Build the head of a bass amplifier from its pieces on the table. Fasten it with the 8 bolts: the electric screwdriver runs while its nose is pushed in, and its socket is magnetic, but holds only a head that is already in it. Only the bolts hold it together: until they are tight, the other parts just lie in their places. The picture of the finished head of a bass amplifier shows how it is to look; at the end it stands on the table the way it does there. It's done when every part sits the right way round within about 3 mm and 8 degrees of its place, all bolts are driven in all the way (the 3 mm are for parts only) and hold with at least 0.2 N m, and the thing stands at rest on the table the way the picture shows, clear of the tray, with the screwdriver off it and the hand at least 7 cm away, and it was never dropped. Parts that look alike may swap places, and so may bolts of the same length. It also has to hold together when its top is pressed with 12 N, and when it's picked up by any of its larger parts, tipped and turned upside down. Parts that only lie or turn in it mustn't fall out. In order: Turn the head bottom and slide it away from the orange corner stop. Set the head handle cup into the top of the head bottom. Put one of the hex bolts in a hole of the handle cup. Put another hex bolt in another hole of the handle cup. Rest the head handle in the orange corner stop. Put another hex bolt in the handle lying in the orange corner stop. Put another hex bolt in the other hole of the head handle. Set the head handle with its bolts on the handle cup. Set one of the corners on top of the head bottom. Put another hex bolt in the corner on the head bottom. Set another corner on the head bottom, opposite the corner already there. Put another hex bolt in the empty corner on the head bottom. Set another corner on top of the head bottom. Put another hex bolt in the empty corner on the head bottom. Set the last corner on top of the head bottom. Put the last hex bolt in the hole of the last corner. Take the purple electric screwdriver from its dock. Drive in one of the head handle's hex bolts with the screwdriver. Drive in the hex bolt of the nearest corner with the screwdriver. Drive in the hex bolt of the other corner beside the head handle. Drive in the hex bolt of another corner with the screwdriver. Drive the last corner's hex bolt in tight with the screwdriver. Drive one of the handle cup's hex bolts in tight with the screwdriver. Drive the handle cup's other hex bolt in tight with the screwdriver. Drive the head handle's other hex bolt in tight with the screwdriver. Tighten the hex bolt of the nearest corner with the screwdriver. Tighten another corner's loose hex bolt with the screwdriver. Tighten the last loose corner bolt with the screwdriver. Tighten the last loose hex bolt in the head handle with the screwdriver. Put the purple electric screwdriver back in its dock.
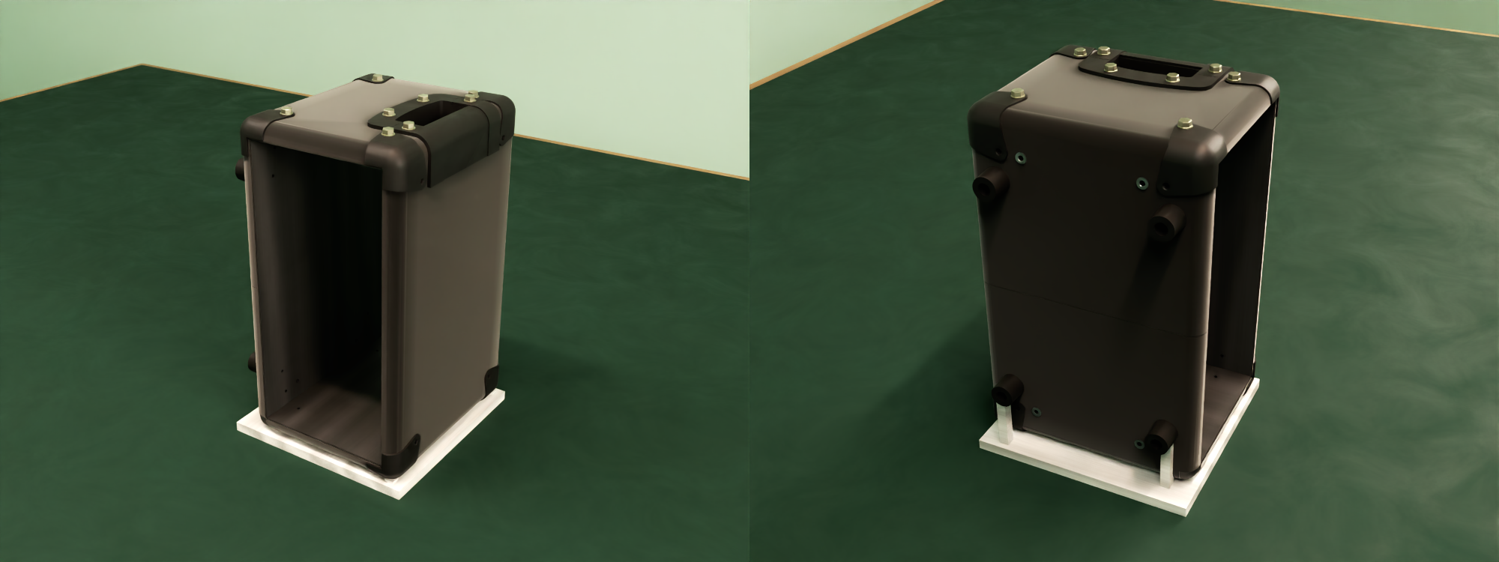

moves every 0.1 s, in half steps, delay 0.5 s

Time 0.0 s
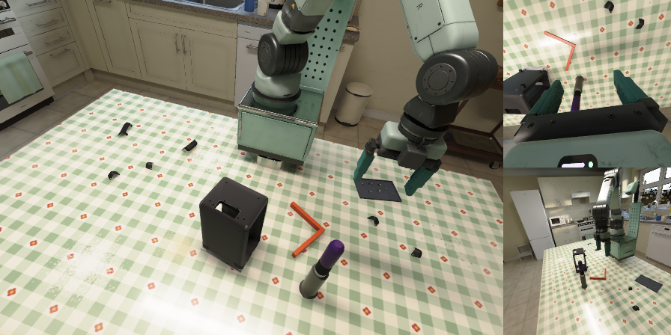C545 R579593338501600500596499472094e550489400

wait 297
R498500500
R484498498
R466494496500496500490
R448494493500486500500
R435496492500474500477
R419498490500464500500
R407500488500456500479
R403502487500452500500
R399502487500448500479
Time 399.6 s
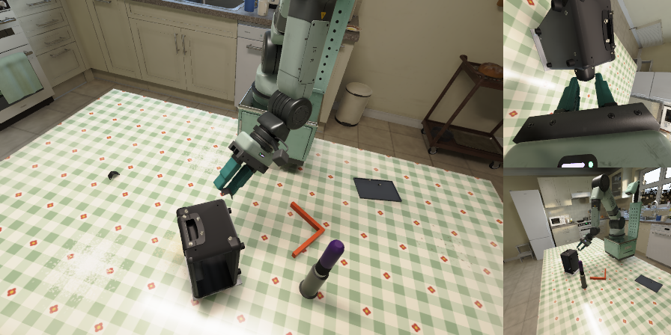C545 R495612345442569456434429475031e531493390

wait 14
R499502496
R494506487
R487514476
R487514476
hold
hold
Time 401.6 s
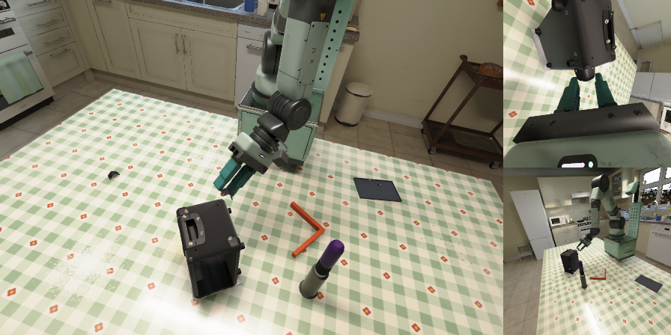C545 R495613345442569456434429475031e531493390

R500500500500500498500
hold
hold
hold
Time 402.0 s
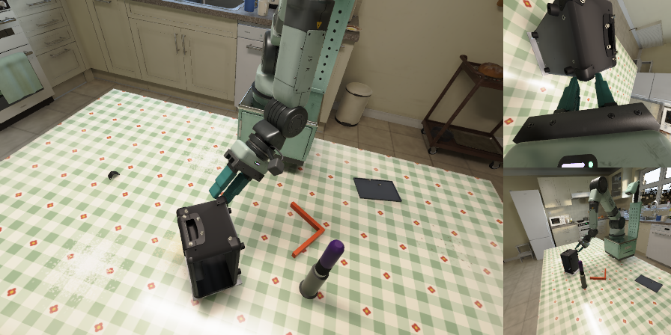C545 R493615340442569456434429475031e530495386

R500504498
R499508496
hold
R500504500
hold
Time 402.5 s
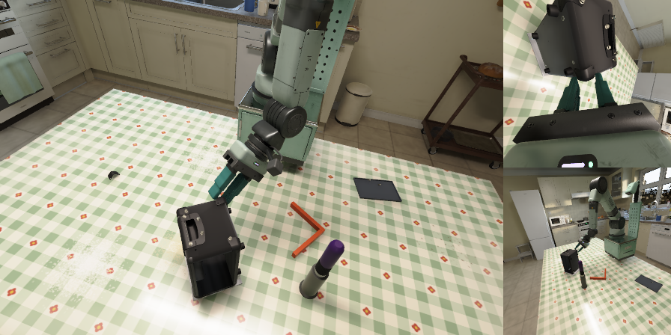C545 R493615340443569456434429475031e530495387

hold
hold
hold
R500504500500500500514
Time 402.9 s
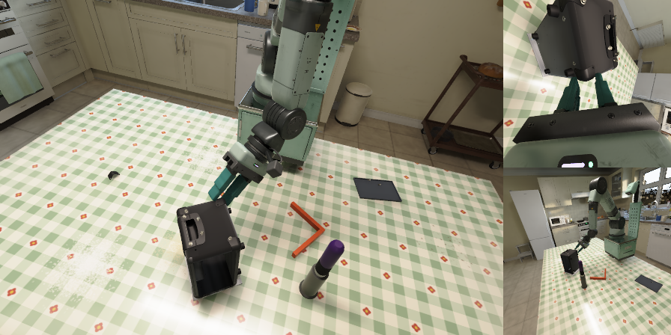C545 R493616340443569456434429475031e530496386

R500504500500500500505
hold
hold
hold
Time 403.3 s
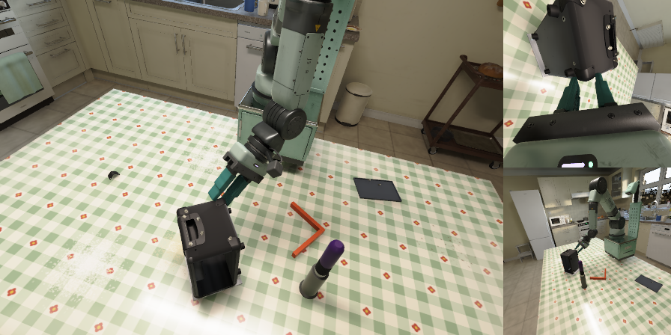C545 R493616340443569455434429476031e530496385

R500500500
hold
hold
hold
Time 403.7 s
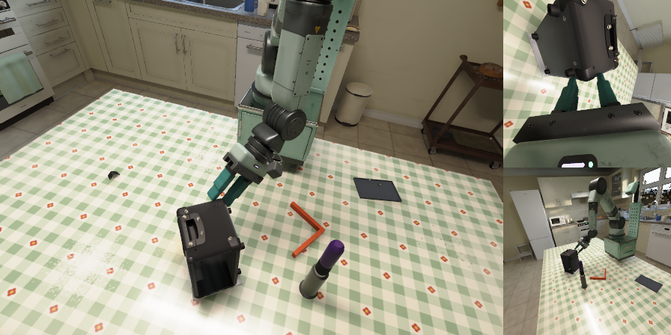C545 R493616340443569455434429476036e530496385

hold
hold
hold
hold
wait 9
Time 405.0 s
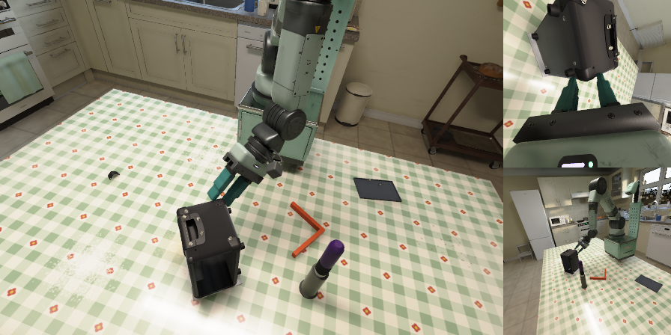C545 R493616340443569455434429476036e530496385

hold
hold
hold
hold
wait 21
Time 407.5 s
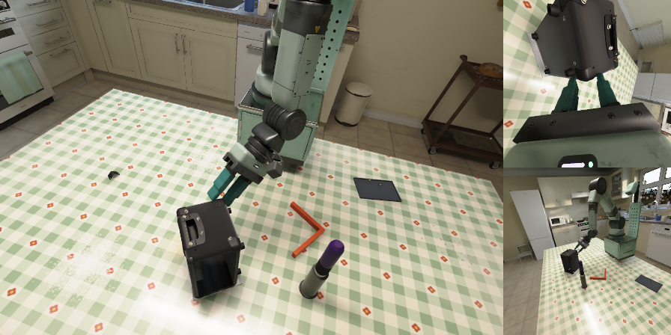C545 R493616340443569455434429476036e530496385

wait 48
R503494504
R511484511
R524478515500502498500
R547476514499504496500
R572478507497508490496
R593486500496516483500
R608496494495520477493
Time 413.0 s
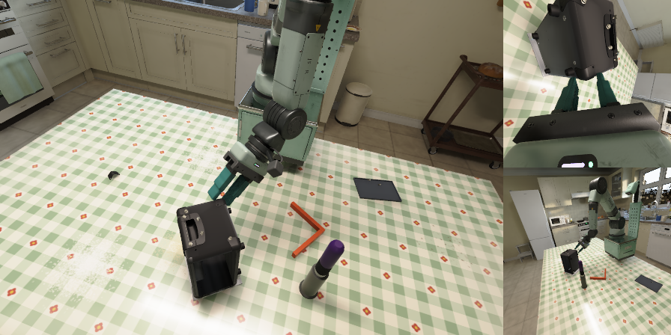C545 R493615340443569455434429476036e530496386

R611508496493522475500
R609514500493524475497
R610516506495524475500
R606518510497524477496
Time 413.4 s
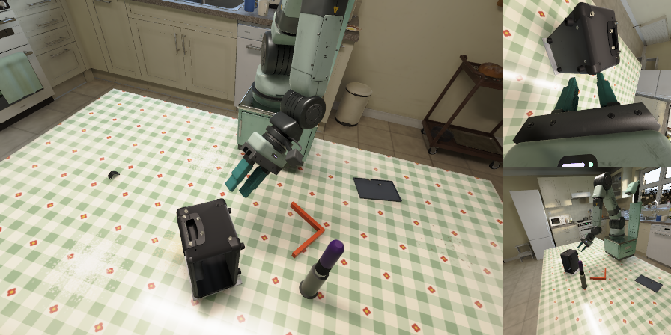C545 R505610343444571457429432480036e535491392

R603524511495526477500
R605526516495526477497
R601526517497524477500
R600526519499526478497
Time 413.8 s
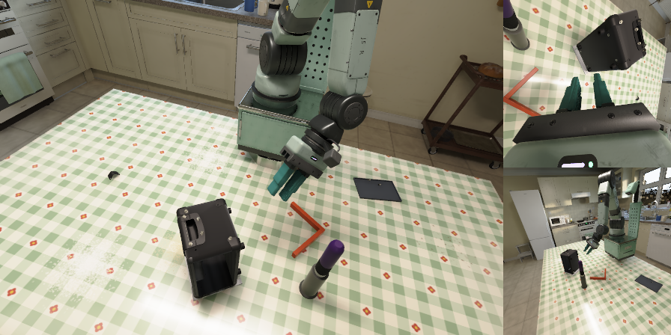C545 R529612342451579462416446496026e543491394

R604528523499528478500
R605530530499528480496
R600530535499526480500
R598530539499526480500
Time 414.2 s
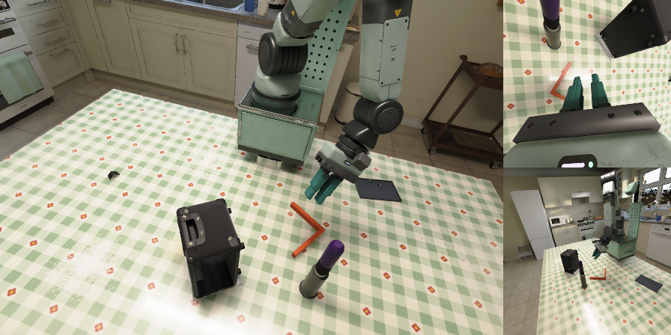C545 R552617345458585468409461514019e550494392

R595530543501528480500
R595532546503530480500
R594536552503530480500
R589538558502528482500
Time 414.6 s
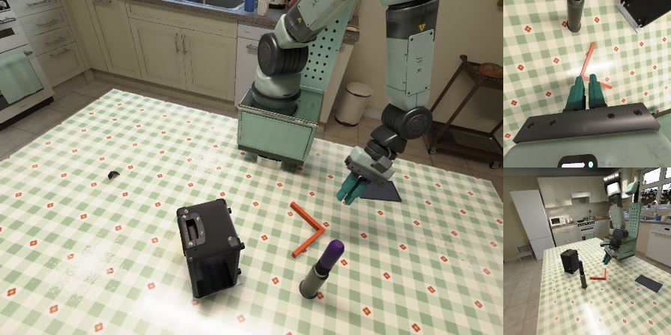C545 R574623351466591475409475534012e558499389

R586536566502528482500
R582532567504530482500
R582532569504530482500
R579536573506530485500
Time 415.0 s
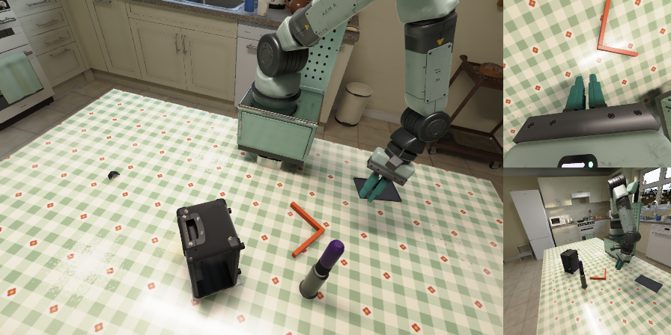C545 R594630360475595482416488552012e567504387

R569538573506530485500
R565538575506530485500
R560540578508530485500
R555546576508528487500
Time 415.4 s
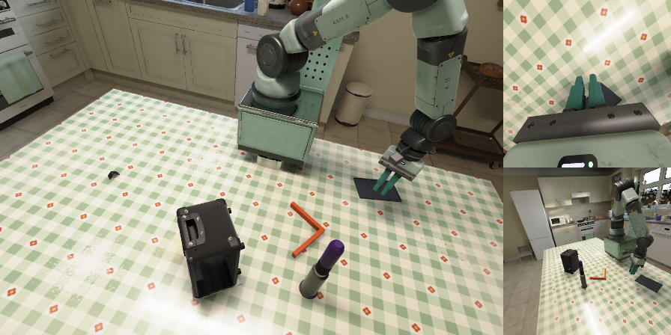C545 R613637374484598488428496570012e578510389

R546550566507524489500
R532548550505518493500
R520540533503510494500
R508526515
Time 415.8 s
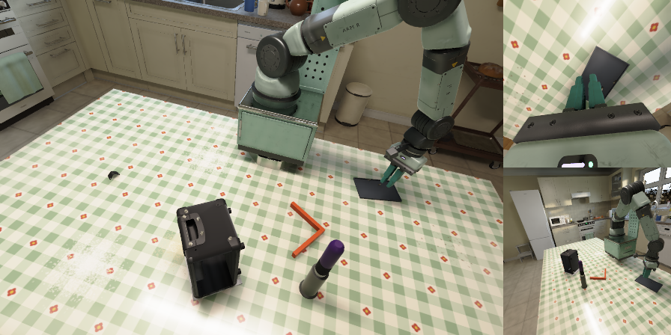C545 R628645391493600495446500584012e589516393

hold
R498502500500500500500
hold
R500500500
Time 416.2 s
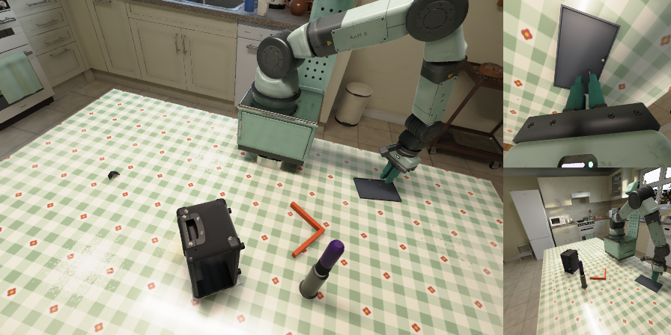C545 R637656403499600500460499592012e599524399

hold
hold
hold
hold
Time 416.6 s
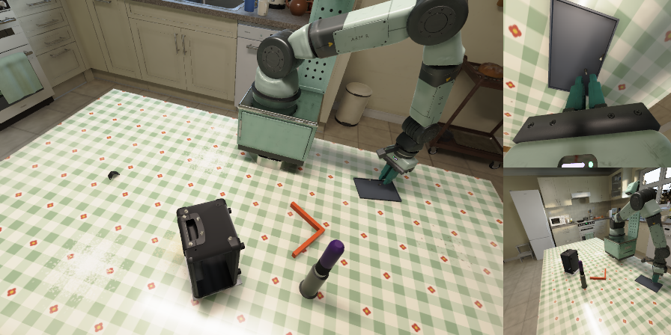C545 R637658404500600501461500592012e601526401

hold
hold
R491504495
R472514486
R460518483
R471512490
hold
R500500500
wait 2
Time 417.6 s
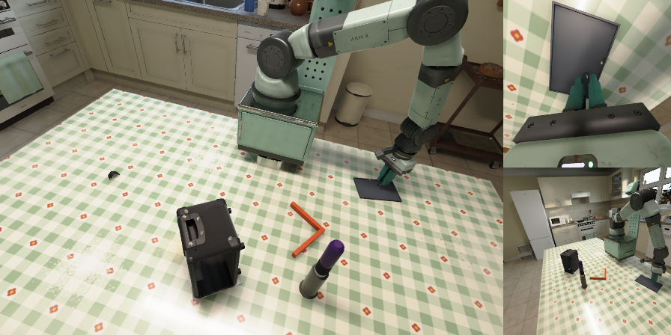C545 R635659403500600500460500592012e601526400

hold
R500502500
R498506500
R498508500
R500508500
R502506500
R500504500
